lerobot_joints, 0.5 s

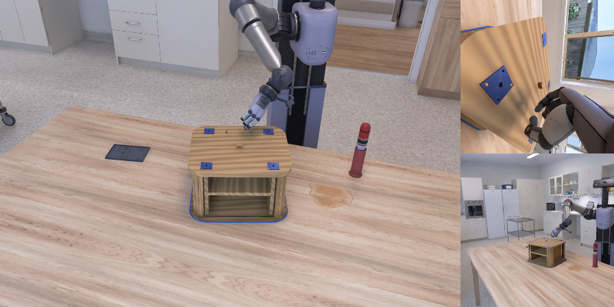R joints 133 40 23 101 65 69 -111, 527 -354 212, -23 -57 -79, 93 -37 0, 3, tips 15 28 90, 15 51 91, 6 36 62, -8 34 56. Torso joints 779. Base. Camera 1715 -548 912, -82 10 -56, 12 99 1
{"j1.pos": 132.7, "j2.pos": 39.8, "j3.pos": 22.7, "j4.pos": 100.6, "j5.pos": 65.4, "j6.pos": 68.7, "j7.pos": -111.4, "grip.pos": 4, "thumb_x.pos": 14.5, "thumb_y.pos": 27.9, "thumb_z.pos": 89.7, "index_x.pos": 14.9, "index_y.pos": 51.4, "index_z.pos": 91.4, "middle_x.pos": 5.6, "middle_y.pos": 36.2, "middle_z.pos": 61.8, "ring_x.pos": -8.4, "ring_y.pos": 33.7, "ring_z.pos": 55.6, "t1.pos": 778.9, "forward.pos": 0.0, "left.pos": 0.0, "turn_left.pos": 0.0}

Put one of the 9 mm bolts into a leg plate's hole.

{"j1.pos": 138.1, "j2.pos": 49.2, "j3.pos": 22.4, "j4.pos": 103.0, "j5.pos": 65.8, "j6.pos": 61.8, "j7.pos": -112.4, "grip.pos": 3, "thumb_x.pos": 14.5, "thumb_y.pos": 28.3, "thumb_z.pos": 90.7, "index_x.pos": 14.9, "index_y.pos": 50.3, "index_z.pos": 91.3, "middle_x.pos": 5.5, "middle_y.pos": 36.3, "middle_z.pos": 61.9, "ring_x.pos": -8.4, "ring_y.pos": 33.8, "ring_z.pos": 55.7, "t1.pos": 778.9, "forward.pos": -0.1, "left.pos": 0.0, "turn_left.pos": 0.0}
